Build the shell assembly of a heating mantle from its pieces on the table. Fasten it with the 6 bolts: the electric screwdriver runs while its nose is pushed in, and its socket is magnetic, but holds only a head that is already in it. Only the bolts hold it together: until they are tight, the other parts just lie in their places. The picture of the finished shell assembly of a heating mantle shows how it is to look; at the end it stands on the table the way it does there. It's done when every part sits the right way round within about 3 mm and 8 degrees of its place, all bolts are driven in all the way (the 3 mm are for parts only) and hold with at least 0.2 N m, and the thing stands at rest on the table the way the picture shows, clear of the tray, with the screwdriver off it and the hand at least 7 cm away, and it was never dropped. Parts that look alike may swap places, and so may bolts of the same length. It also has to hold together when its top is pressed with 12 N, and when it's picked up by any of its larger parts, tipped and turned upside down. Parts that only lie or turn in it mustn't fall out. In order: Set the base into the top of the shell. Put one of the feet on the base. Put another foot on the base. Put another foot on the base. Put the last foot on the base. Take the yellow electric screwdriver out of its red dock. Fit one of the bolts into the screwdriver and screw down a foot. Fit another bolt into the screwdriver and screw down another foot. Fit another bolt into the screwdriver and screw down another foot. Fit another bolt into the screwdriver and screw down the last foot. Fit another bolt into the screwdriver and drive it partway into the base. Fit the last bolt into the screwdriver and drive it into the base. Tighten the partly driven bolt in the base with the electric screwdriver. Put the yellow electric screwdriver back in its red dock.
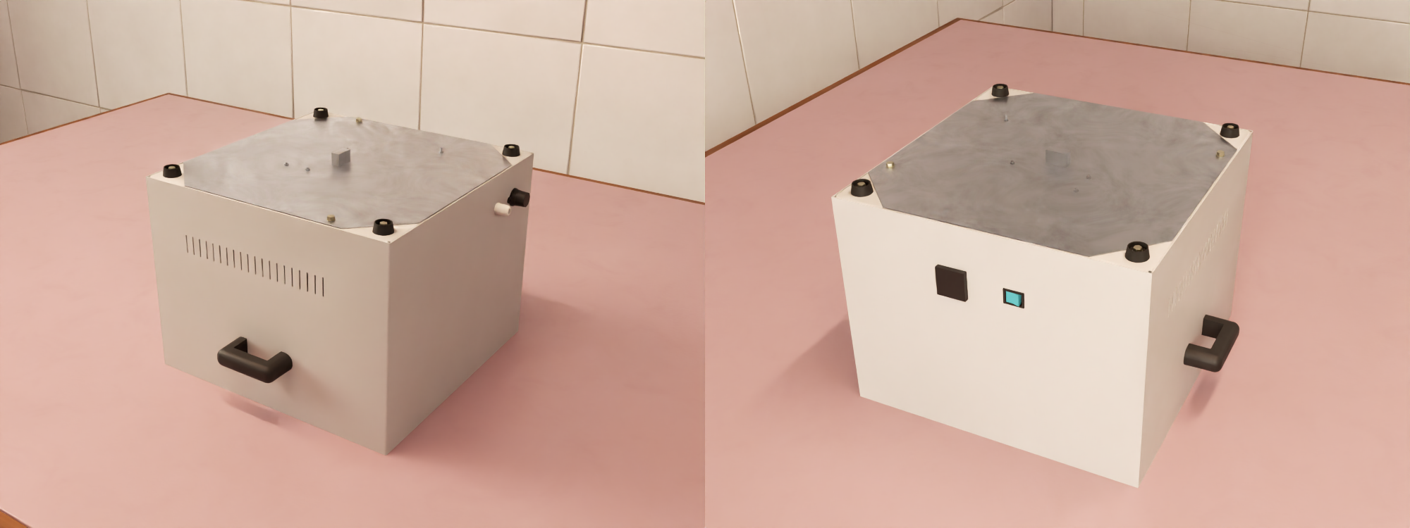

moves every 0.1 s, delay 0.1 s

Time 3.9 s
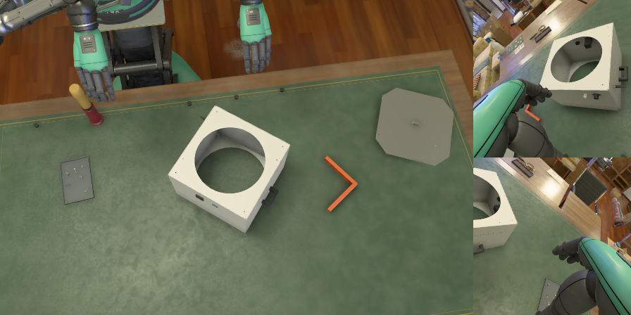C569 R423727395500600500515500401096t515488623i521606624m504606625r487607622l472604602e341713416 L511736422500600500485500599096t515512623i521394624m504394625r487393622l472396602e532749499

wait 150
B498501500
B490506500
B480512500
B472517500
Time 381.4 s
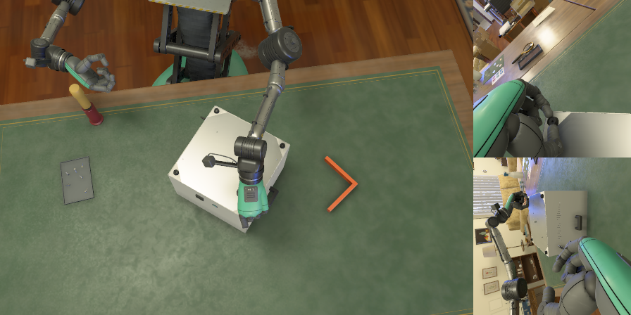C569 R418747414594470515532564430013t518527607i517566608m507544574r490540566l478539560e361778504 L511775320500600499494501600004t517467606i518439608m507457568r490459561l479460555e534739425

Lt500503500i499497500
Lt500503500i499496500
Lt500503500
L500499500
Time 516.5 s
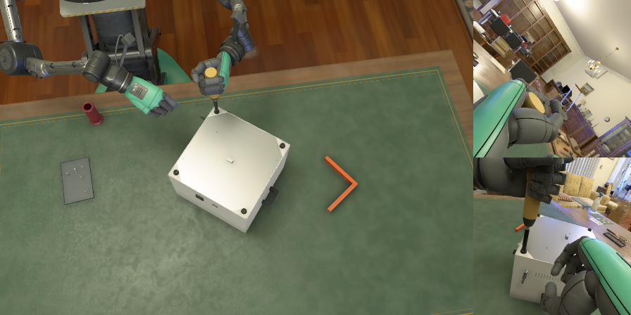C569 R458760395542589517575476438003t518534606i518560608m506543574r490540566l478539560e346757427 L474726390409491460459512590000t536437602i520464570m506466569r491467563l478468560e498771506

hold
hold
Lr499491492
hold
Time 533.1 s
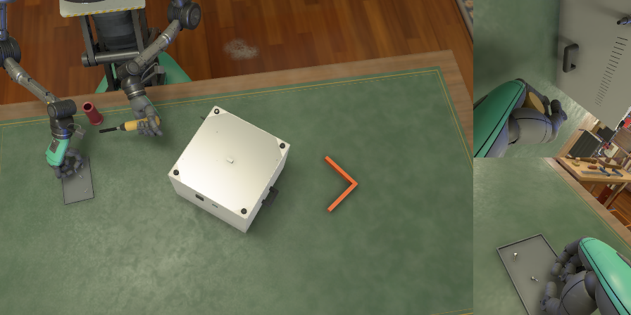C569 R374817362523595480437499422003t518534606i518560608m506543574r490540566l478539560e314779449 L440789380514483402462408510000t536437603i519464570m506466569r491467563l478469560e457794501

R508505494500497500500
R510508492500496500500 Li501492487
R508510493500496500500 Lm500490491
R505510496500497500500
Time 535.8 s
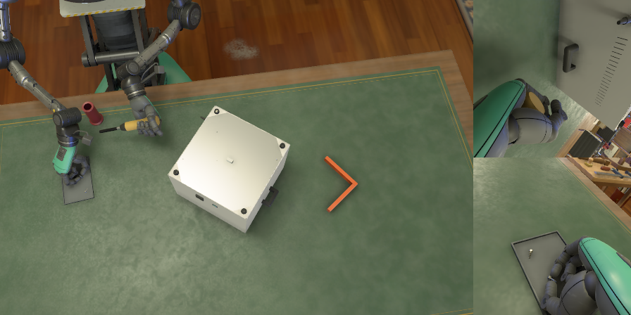C569 R378823359525595482442500418000t518537605i519557607m506543572r490540564l479539558e318779448 L440789380514483402462408510000t536437603i520464570m506466570r490467563l478468560e457794501

Rt500502499i500498499m500500497r500500497l500500497 Ll499491489
Ri500499500m500500497r500500497
Ri500499500m500500497r500500497l500500498 Lm500490491
Rt500501500i500499500m500500497r500500497l500501498
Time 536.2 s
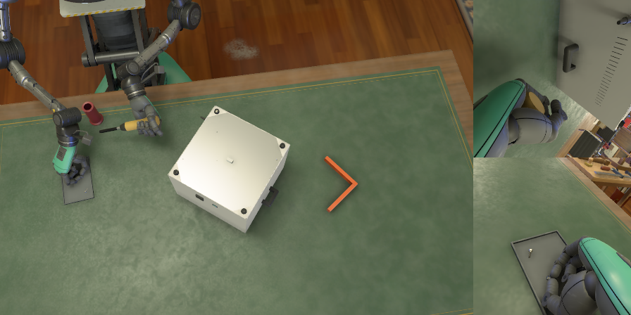C569 R378823359525595482442500418000t518539604i519556606m506543568r490540561l479539555e318779448 L440789380514483402462408510000t536437603i520464570m506466570r491467563l478468560e457794501

Rt500502500m500500497r500501498l500501498
Ri500499500r500501498
Ri500499500m500501498l500501499 Lm499490491
Ll500490489
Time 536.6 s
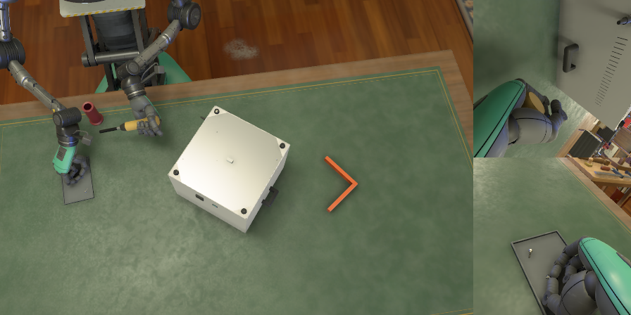C569 R378823359525595482442500418000t518540605i519555606m507543565r490541558l479540553e318779448 L440789380514483402462408510000t536437603i520464570m506466570r491467563l478468560e457794501

R500500500t500500501m500500502r500500501l500500501
R500501500t500499501i500501501m500499509r500499508l500498507
Rt500501500i500499500m500500507r500500506l500498505
R500501501t500502499i500498499m500501501r499501501l500500501
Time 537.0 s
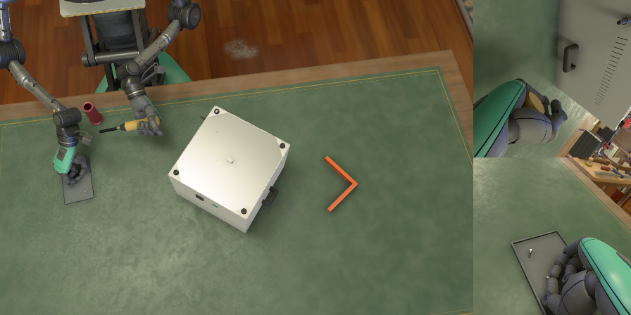C569 R378823359525595482442500418000t518540605i519555607m507543570r491540563l479539557e318779448 L440789380514483402462408510000t536437603i520464570m505466570r491467563l478468560e457794501

Rm500500497r500500497l501501497
Ri500498500m500500497r500500497
Rm500500497r500500497l501501498 Lm500490491
Rm500500497l500500498
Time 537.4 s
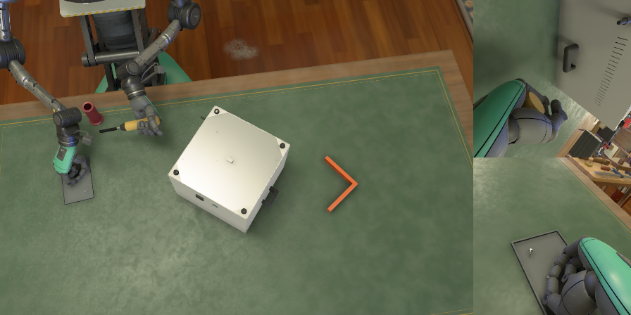C569 R378823359525595482442499418000t518540605i519554607m507544568r490541561l479540555e318779448 L440789380514483402462408510000t536437603i520464570m505466570r491467563l478468560e457794501

Rt500502500m500500497r500501497 Li500491487
Rm500501498l500501498
Rm500501498
Ri500498499r499501499
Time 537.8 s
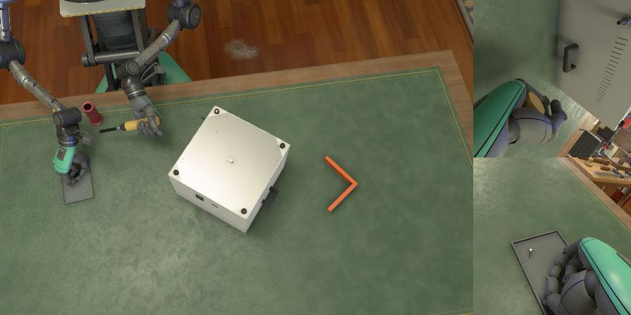C569 R378823359525595482442499418000t518541605i519554607m507545564r490542558l479541552e318779448 L440789380514483402462408510000t536437603i519464570m505466570r491467563l478468560e457794501

R500501500t500503499 Lr500491493l499491488
Li501492487
Re519517517
R500499500t500502499 Lm501490491
R500495501
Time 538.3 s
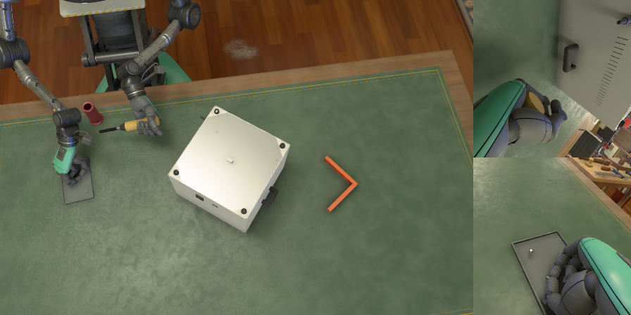C569 R378823359525595483442500418000t518541605i519554607m507545564r490542558l479541552e323783452 L440789380514483402462408510000t536437603i519464570m505466570r491467563l478469560e457794501

R499491500m500500501
R499489500
R500492500r500500501l500500501 Li501492487l500490488
R500495500
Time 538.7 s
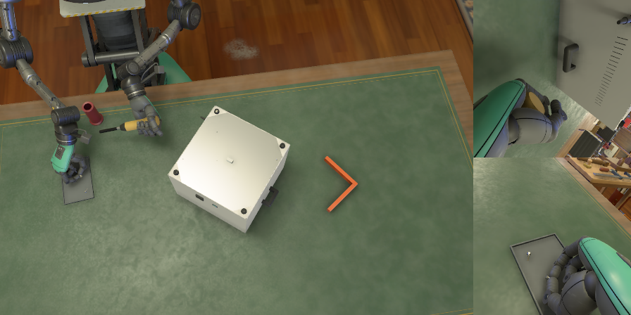C569 R378820359525595482442500418000t518541605i519554607m507545565r490542558l478541552e322783452 L440789380514483402462408510000t536437603i519464570m506466569r491467563l478469560e457794501

Rm500500501 Lm500490491
Lr500491492
Rl501499500
hold
hold
Lm499490491
Li502492487
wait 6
Li501492487m500490491
hold
R500498503500499500500 L500497500
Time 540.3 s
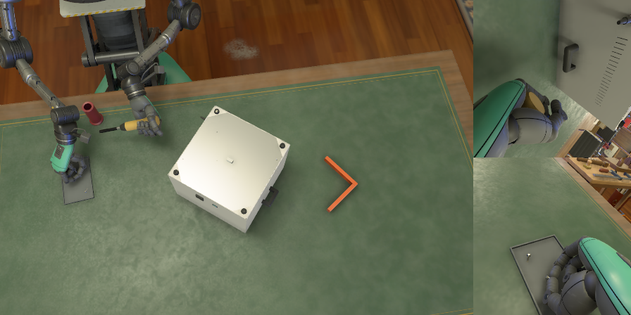C569 R378820359525595482442500418000t518541605i519554607m507545566r490542559l479541553e322783452 L440789380514483402462408510000t536437603i520464570m505466569r491467563l478468560e457794501

R500495506500496499500 L499493500r499491493
R499495517499489498500 L494496500
R496499534499478497500 L485508500e499499493
R494503546499470496500 L479520500e501498491
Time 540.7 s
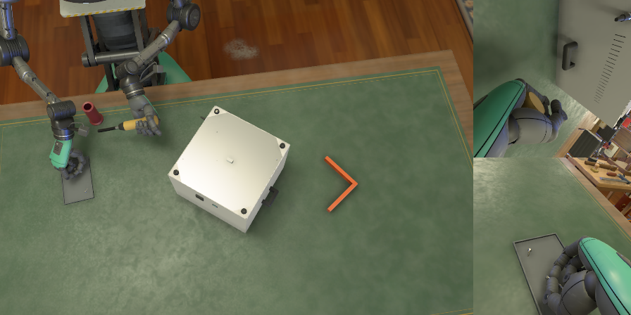C569 R377818366529595486456500410000t518541605i519554607m507545566r490542559l479541553e314784457 L437790380514483402462408510000t536437603i520464570m505466569r490467563l478468560e456794499

R494503548499467495500 L478525499
R495503545499469494500 L480524499
R496505541499472495500e454477519 L484522499501499501500l499490489
R498507531500479496500 L488517500
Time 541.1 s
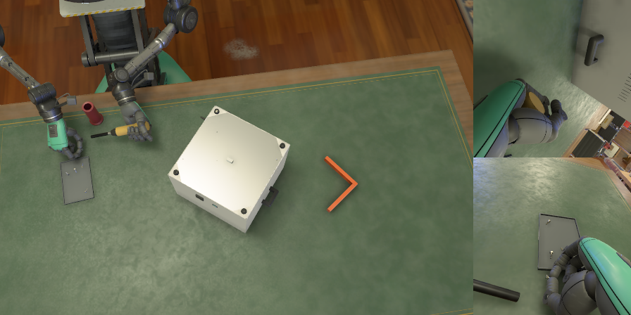C569 R375820386539592499498499400000t518541605i519554607m507545566r490542559l479541553e292777468 L429800379515483403462408510000t536437603i520464570m505466569r490467563l478468560e453794497

R499511516500489498500 L492511500r500491492
R500510505 L496506500m501490491
L499502500
L500500500
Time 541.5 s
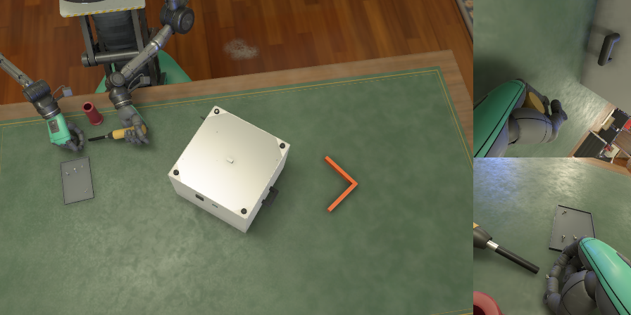C569 R375823390540592503508499400000t518541605i519554607m507545566r490542559l479541553e289775469 L427803379515484403462408510000t536437603i520464570m506466569r491467563l478468560e451794497

hold
hold
Lm500490491
hold
Li500491487
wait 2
Lm499490491
hold
R500500501 Ll500490488
Li501492487
hold
R500500500
R500501500
R500502500
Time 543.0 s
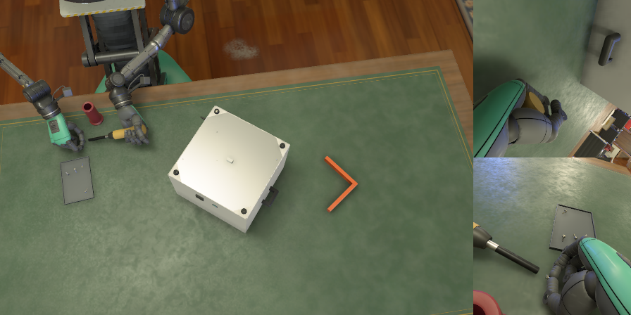C569 R375824390540592503508499400000t518541605i519554607m507545566r490542559l479541553e289775470 L427803379515484402462408509000t536437603i519464570m505466569r491467563l478468560e451794497

R500503500
Li502492487m500490491
R500499501
hold
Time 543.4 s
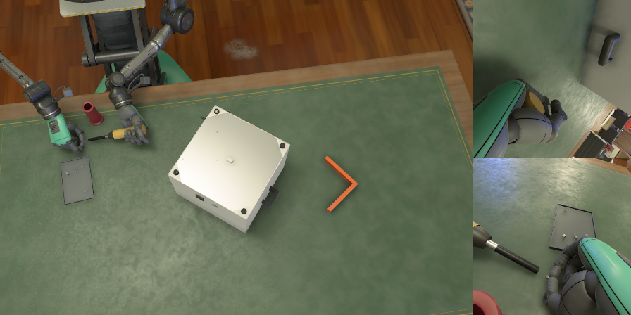C569 R375824390540592503508499400000t518541605i519554607m507545566r490542559l479541553e289775470 L427803379515484403462408510000t536437603i520464570m505466569r491467563l478468560e451794497

hold
R500500500 Lr500491493
Lm501489491l499491488
hold
hold
hold
Li501492487
Lm500490491l500490489
hold
hold
Lm499490491
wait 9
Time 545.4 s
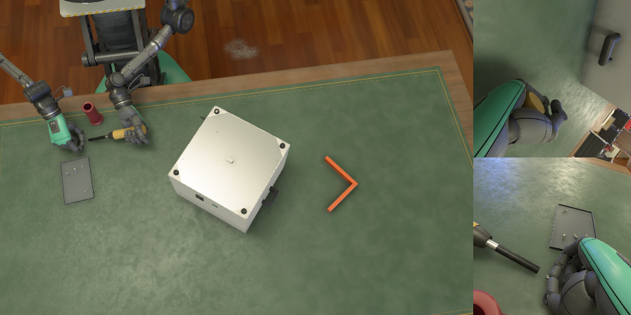C569 R375824390540592503508499400000t518541605i519554607m507545566r490542559l479541553e289775470 L427803379515484402462408509000t536437603i519464570m505466570r491467563l478468560e451794497

Li500492487
Lm500490491
hold
hold
hold
Lr499491492
Li501492487
hold
Lr500491492
hold
Ll499490490
hold
Rt500501500 Lm501490491
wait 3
Li502492487m500490491
Ll500490489
hold
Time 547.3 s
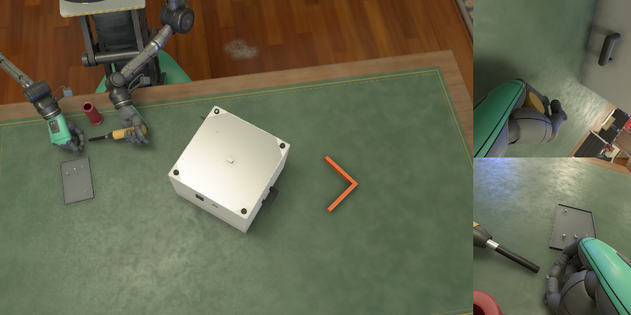C569 R375824390540592503508499400000t518541605i519554607m507545566r490542559l479541553e289775470 L427803379515484402462408509000t536437603i520464570m506466570r491467563l478468560e451794497

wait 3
Ll499491488
Li501492487
Lm499490491
hold
L498501501
L497503501
L496504501
L497504501r500491493
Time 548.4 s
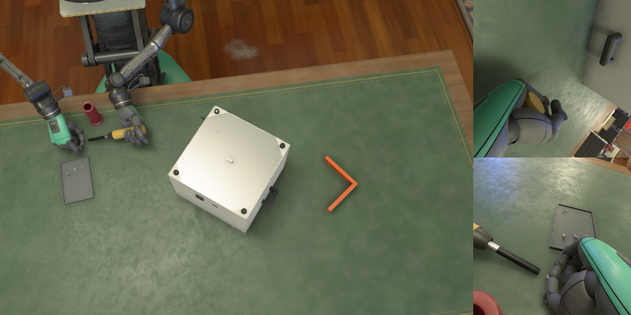C569 R375824390540592503508499400000t518541605i519554607m507545566r490542559l479541553e289775470 L426804379515484403462408510000t536437603i520464570m505466569r491467563l478468560e450794497

hold
R500499500 L500501500l500490488
Lm500490491
Rt500502499 L500501500
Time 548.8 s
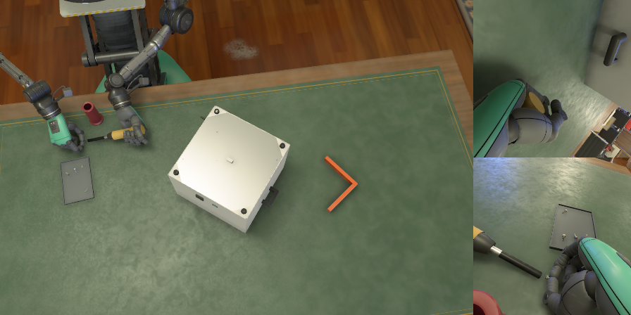C569 R375824390540592503508500400000t518541606i519554607m507545566r490542559l479541553e289775470 L425805380515484402462408509000t536437603i520464570m505466569r491467563l478468560e450794497

L500501500
L500501500
R500499500 L500499500
hold
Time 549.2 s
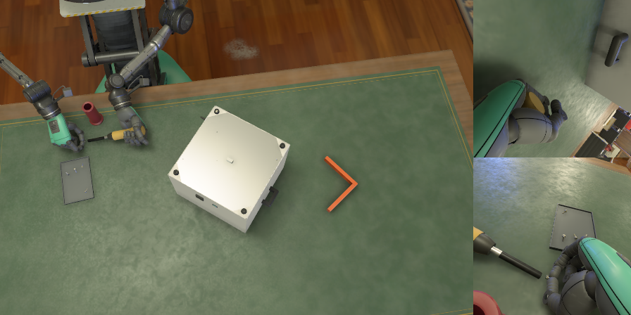C569 R375824390540592503508499400000t518541605i519554607m507545566r490542559l479541553e289775470 L425806379515484402463408509000t536437603i520464570m505466569r491467563l478468560e450794497

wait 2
R500500501
hold
R500499500
R500500500
hold
R500501501 Li500491487
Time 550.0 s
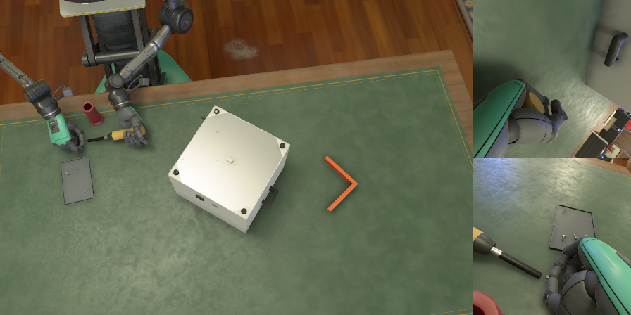C569 R375824390540592503508499400000t518541605i519554607m507545566r490542559l479541553e289775470 L425806379515484402462408509000t536437603i520464570m505466569r491467563l478468560e450794497

hold
Lm501490491r500491492
hold
Rm500500499r500500499
Rt501504498i501496498
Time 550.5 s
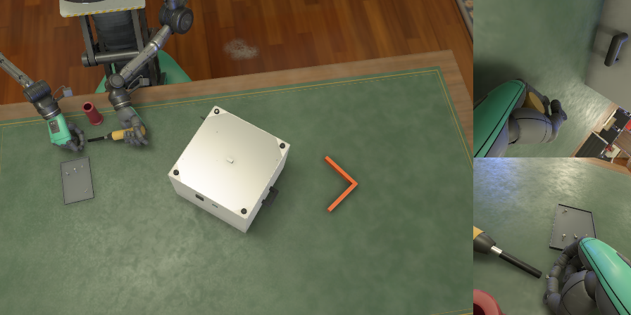C569 R375824390540592503508499400000t518541605i519554607m507545566r490542559l479541553e289775470 L425806379515484402462408509000t536437603i519464570m506466569r491467563l478468560e450794497

Rt501505497i501494497l500501499 Li501492487
R500501500m500500498r500501498 Lm500490491
Rl500501499 Ll499490489
Rt501506497l500500499
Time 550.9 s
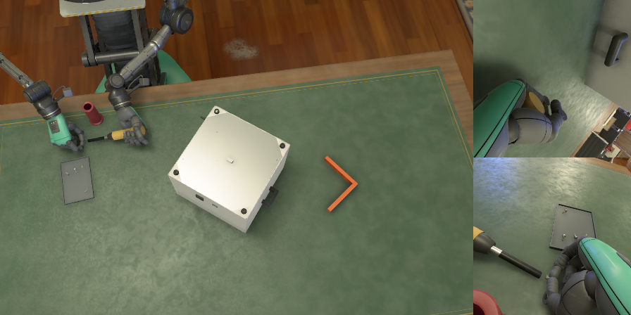C569 R375824390540592503508499400000t518541605i519553607m507545564r490542557l478541552e289775470 L425806379515484402462408509000t536437603i519464570m506466569r491467563l478468560e450794497

Rl500500499
hold
hold
Lm499490491
Li502492487
Rm500501499
hold
Lr500491493
hold
hold
hold
Ll500490488
Li501492487
Lm500490491
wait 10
Lr500491492
Lm501489491
hold
hold
hold
hold
Lm500490491
hold
Li500491487
Lm499490491
Ll499491489
Lr499491493
hold
hold
Li501492487
hold
hold
hold
hold
Li502492487r500491492
L498499499
L497500498
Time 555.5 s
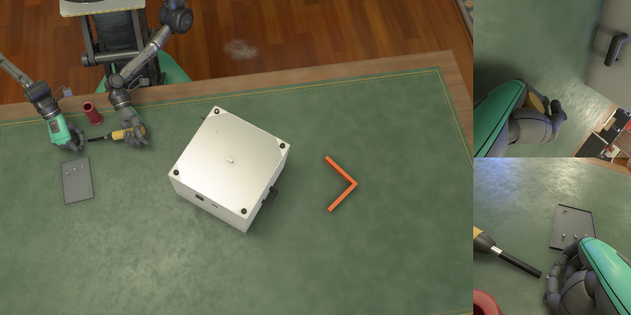C569 R375824390540592503508499400000t518541605i519553607m507545562r490543556l478541551e289775470 L425806379515484402462408509000t536437603i520464570m505466569r490467563l478469560e450794497

L495500498m501489491
L495499499
L495499500l500490489
L495499500
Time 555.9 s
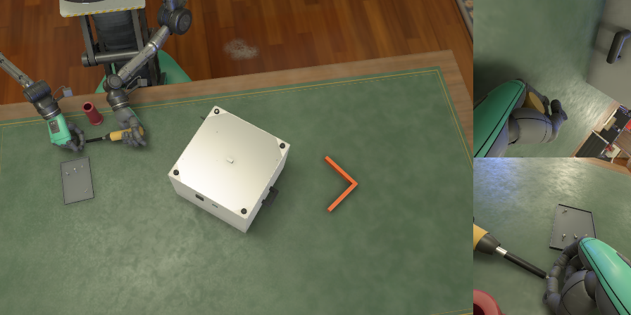C569 R375824390540592503508499400000t518541605i519553607m507545562r490543556l478541551e289775470 L424806379515484402462408509000t536437603i520464570m506466569r491467563l478469560e448794496

Rt500506497 L495500499
L494500499500499500500
L494500500i501492487m499490491l500490488
L494500500
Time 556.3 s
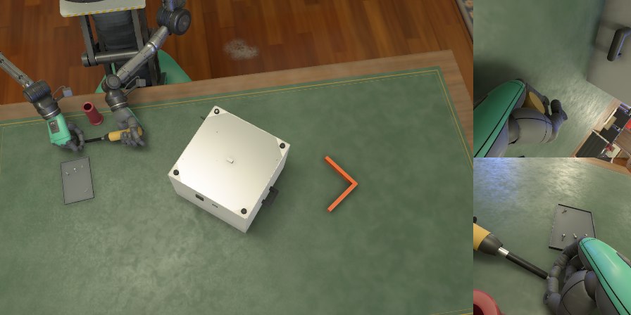C569 R375824390540592503508499400000t517541605i519554607m507545562r490543556l478541551e289775470 L423806378515484402462408510000t536437603i520464570m506466570r491467563l479468560e448794496

L494501500r500491493
L495501501
hold
hold
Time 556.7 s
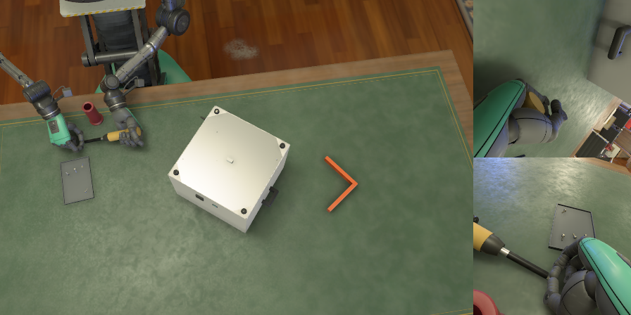C569 R374824390540592503508499400000t517541605i519554607m507545562r490543556l478541551e289775470 L422805378515484402462408510000t536437603i520464570m505466569r491467563l479468560e447794496

L496501501500498501500
Rt502504498i501495497 Ll499490489
Rt501502499i500497498m500499502r500500501l501500501
Ri501497498m500499503r500499502l501499502
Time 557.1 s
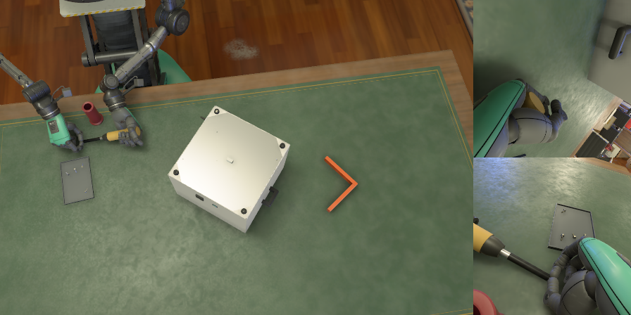C569 R374824390540592503508499400000t517541605i519554607m507545562r490543556l478541551e289775470 L421805379515484402462408510000t536437603i520464570m505466569r491467563l479468560e447794496

Rm500499503 Li500492487
Rt501503499m500500502
Ri500496498 L499500500
R503501501t501504499i500495498 L501500500500499501500
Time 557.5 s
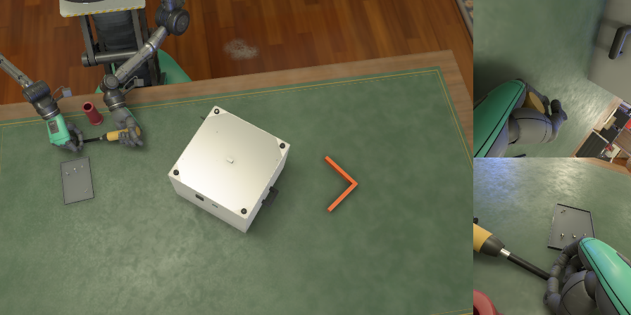C569 R374824390540592503508499400000t518541605i519554607m507544566r490542558l479540553e289775470 L421805378515484402462408510000t536437603i519464570m505466570r491467563l478468560e447794496

Ri501495497m500500499r500501499l500501499 L503500500
Rt501505498 L503500500500499500500
Rt501503499i501497498 L503500500
Rt500501500i500499500m500500501r500499500l500499501 Li501492487
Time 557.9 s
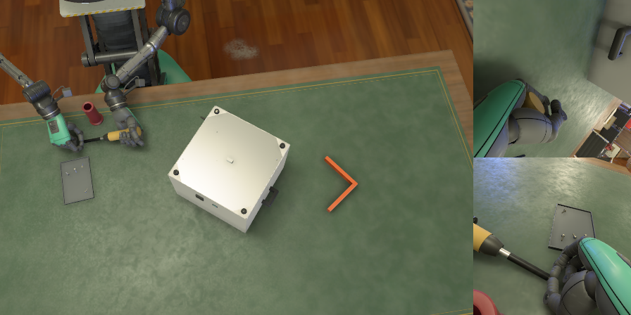C569 R375824390540592503508499400000t518541605i519554607m507545565r490543558l478541552e289775470 L422805378515483402462408510000t536437603i519464570m505466570r491467563l478468560e447794496

Rt500499500i500501500m500500501r500499501l500499501 Lr500491492
Rt500498500i500502500
Rt500497500i500503500 L501499500501500500500
Rt500496500i499503500 Ll499491488
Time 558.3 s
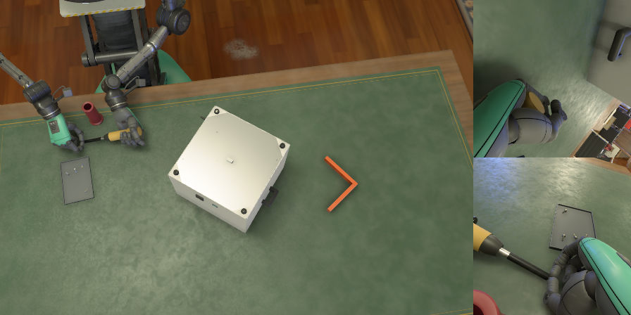C569 R375824390540592503508499400000t518541605i519555607m507544566r490542558l478540553e289775470 L423806379515484403462408510000t536437603i519464570m505466570r491467563l478468560e448794496

Rt500495501i499504501 Lm501490491
Rt500495501
Rt499496501i499503501
Rt499497501i499503501
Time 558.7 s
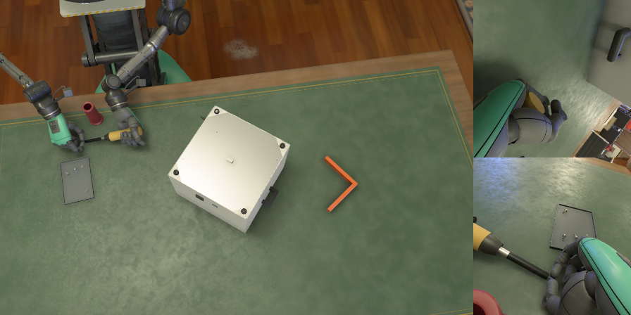C569 R375824390540592503508499400000t518537605i519557607m507545566r490542559l478540553e289775470 L423806379515484402462408509000t536437603i519464570m506466569r491467563l478469560e448794496

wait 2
R499500500i499502501 Li502492487m500489491l500490489
R498498500 L501498500
R497495500 L503496500
R497490500t500501500 L504493500m499490491
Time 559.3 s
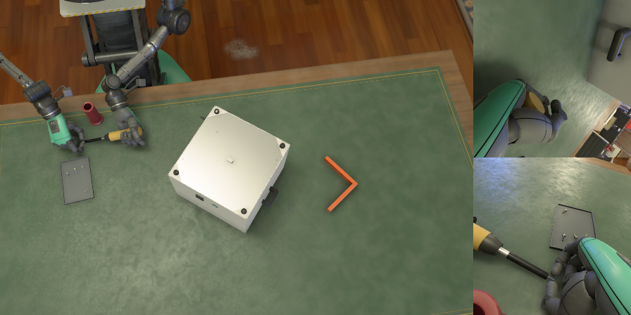C569 R374824390540592503508500400003t517535605i518560608m507545566r490542559l478540553e288775470 L423805379515484402462408509000t536437603i520464570m506466569r491467563l478468560e448794496

R496487500t500501500i500499500m500499504r500500502l500500502 L504491501
R495486499m500499505 L504491501
R496489499t500500501m499500506l501498503 L503493501i501492487
R498494500t500499501m499500505r500500502l501498503 L501496500
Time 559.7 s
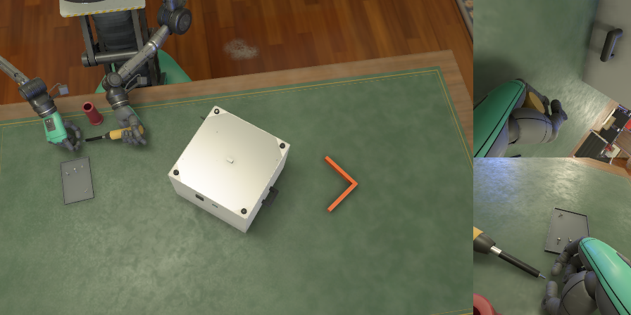C569 R373819390540592503508499400001t517535606i518560608m507543569r490542560l478540554e287773469 L425802379515484402462408509000t536437603i520464570m505466569r491467563l478468560e449794497

Rm500500502l501499503
Rm500500502r500500502
Rr500500502l500500502 L500499500500500501500
Rr500500502
Rm500500501r500500502
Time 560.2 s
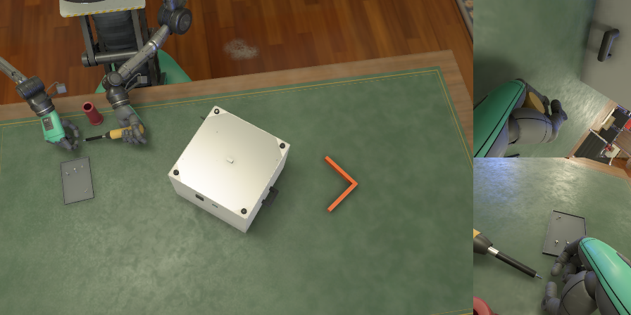C569 R372818390540592503508499400002t517534606i518560608m506543574r490541563l479539558e286773469 L425802379515484403462408510000t536437603i520464570m505466569r491467563l478468560e449794497

hold
Rr500499501
Rr500499501
Lr499491493
hold
Rr500500501
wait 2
Lm500489491r500491493
Ll499491488
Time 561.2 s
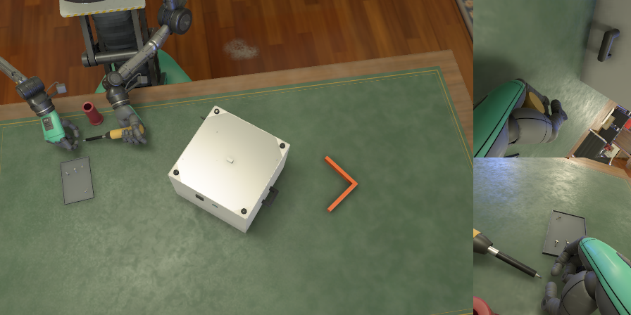C569 R372818390540592503508499400002t517534607i518560608m506543574r490540566l479538559e286773469 L425802379515484403462408510000t536437603i520464570m505466570r491467563l478468560e449794497

hold
hold
Li501491487
hold
hold
Ll500490488
hold
hold
Lr500491492
hold
hold
Lm501490491
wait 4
Lm500490491
hold
hold
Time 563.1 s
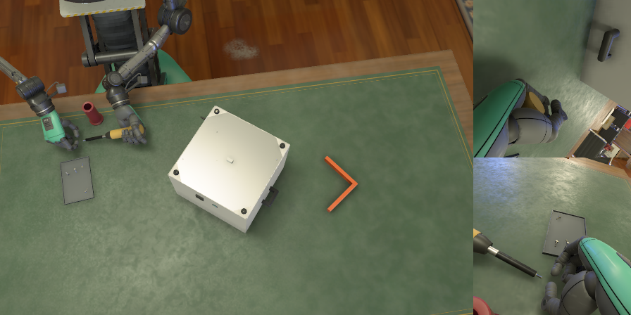C569 R372818390540592503508499400002t517534607i518560608m506543574r490540566l479538559e286773469 L425802379515484403462408510000t536437603i520464570m505466569r491467563l478468560e449794497

Lm499490491
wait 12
Lr501491493
hold
R501496500 L500494500
R501491500 L500488500500501500500m500489491r500491493
R509483495499499500500 L503477496497505496500e513498496
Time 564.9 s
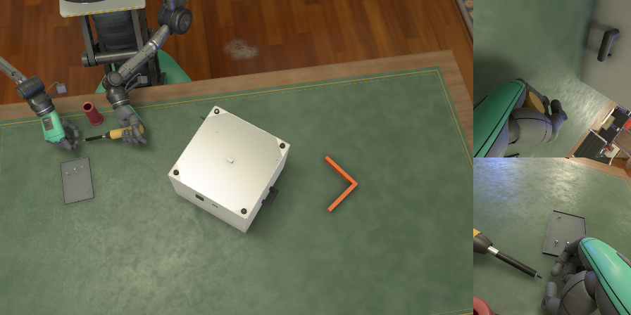C569 R373817390540592503508499400002t517534607i518560608m506543574r490540566l479538559e286772469 L425800379515484402462408510000t536437603i520464570m505466569r491467563l478468560e449794497

R520478489498497500500 L508467490493511490500
R529476484497496501500 L512461485490515486500
R533477483497495501500 L514461484489516485500
R533477483497495501500 L513461485489516485500
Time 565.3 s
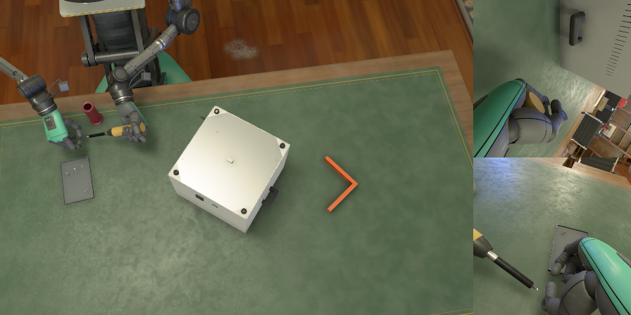C569 R381808385539592502512496401002t517534607i518560608m506543574r490540566l479538559e294775460 L428787374496472404451417526000t536437603i520464570m505466570r491467563l478468560e462791494

R533477484497495500500 L513460484489517485500e544482489
R532477483497496500500 L513459484489517484500r499491492
R532477482497496500500 L513460484489516484500
R532478483497496500500 L513461484490516485500
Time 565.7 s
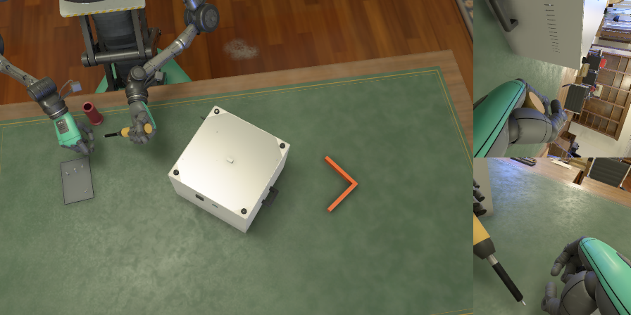C569 R395799378539592501519493402002t517534607i518560608m506543574r490540566l479538559e306776450 L432770368466462414443436551000t536437603i520464570m505466570r491467563l478468560e479783490

R532478483497495500500 L514460483490517485500
R532478482497495501500 L514459482489517484500
R533478482496496501500 L514459481489516484500
R533477482496496500500 L514459480489516484500e526463481
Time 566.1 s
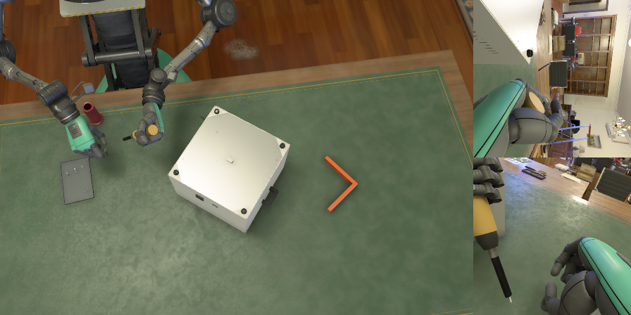C569 R409790370538593500526489404002t517534607i518560608m506543574r490540566l479538559e319772440 L436753361439460432446459573000t536437603i520464570m505466570r491467563l478468560e492771484

R532478483496496500500 L514458481489516484500
R532477482496495500500 L514458481490517484500
R532477482497496500500 L513458481490517484500
R532476482497496500500 L513457480490516484500i501492487e497478472
